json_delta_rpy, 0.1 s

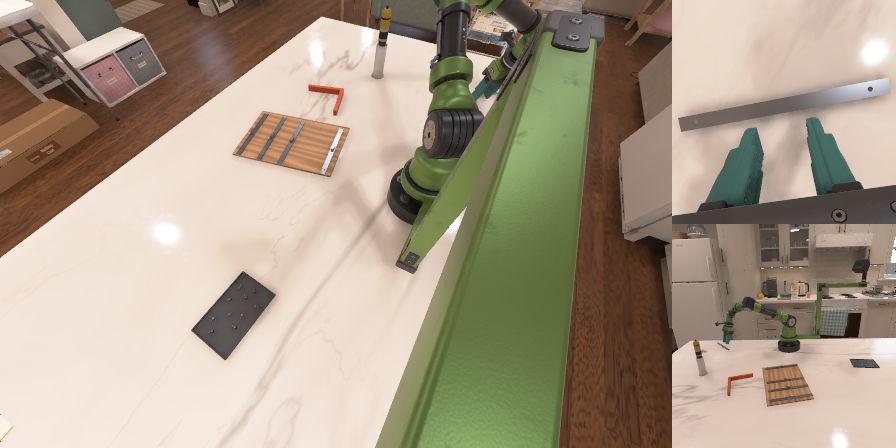R -43 -495 40, 23 -22 -95, -71 -70 0, 40. Camera 12 442 530, 24 -44 -87, -88 -48 0

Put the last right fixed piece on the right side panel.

{"arm": {"position": {"x": 0.8, "y": -1.3, "z": -5.1}, "rotation": {"roll": -0.3, "pitch": -0.3, "yaw": 0.3}}}
